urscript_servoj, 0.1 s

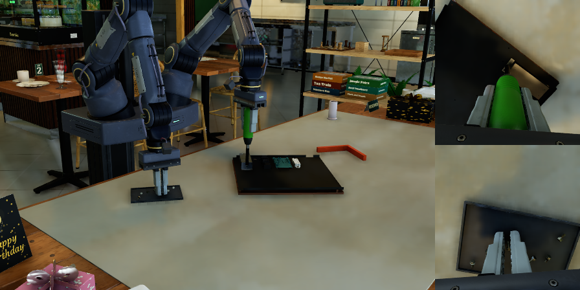R joints -9 52 -27 107 0 16 14, 455 -261 18, 8 -4 -100, -36 -93 1, 7. L joints -12 51 11 81 -32 60 -66, 529 48 161, -1 -1 -100, -97 25 1, 31. Torso joints 531. Base. Camera 1395 -1073 546, -63 71 -30, 75 67 1
servoj([-0.1638, 0.9089, -0.4758, 1.8680, -0.0002, 0.2870, 0.2361]) # right
rq_move(238) # right
servoj([-0.2177, 0.8927, 0.1951, 1.4098, -0.5545, 1.0496, -1.1481]) # left
rq_move(182) # left
set_torso([0.531])
set_base([0.000, 0.000, 0.0000])

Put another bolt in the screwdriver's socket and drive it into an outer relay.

servoj([-0.1611, 0.9128, -0.4742, 1.8682, 0.0008, 0.2815, 0.2360]) # right
rq_move(235) # right
servoj([-0.2149, 0.8986, 0.1933, 1.4116, -0.5568, 1.0411, -1.1480]) # left
rq_move(254) # left
